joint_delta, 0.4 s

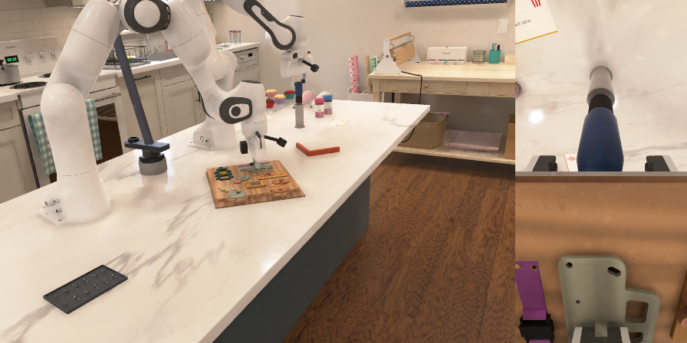R joints 53 33 3 121 -4 26 17, 376 116 40, 0 0 -100, 67 -74 0, 7. L joints -9 -21 -56 152 -26 44 -56, 245 727 212, 0 0 -100, -21 -98 0, 64. Camera 1167 -1151 567, -50 80 -35, 86 51 -6

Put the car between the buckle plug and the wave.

R500507500497499496501493 L523539470511518451484500
